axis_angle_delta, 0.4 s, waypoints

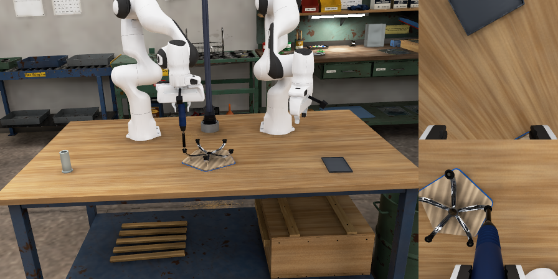R 432 -117 1013, -1 0 -100, 0 -100 0, 31. L 449 392 959, 0 0 -100, 87 -50 0, 80. Camera 2078 5 1493, -93 -1 -36, 1 100 -4

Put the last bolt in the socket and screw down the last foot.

right position: 0.0 -0.1 -0.6; rotation: 0.65 -0.56 0.52 0.4; gripper: 0.0
left position: 0.0 0.0 0.1
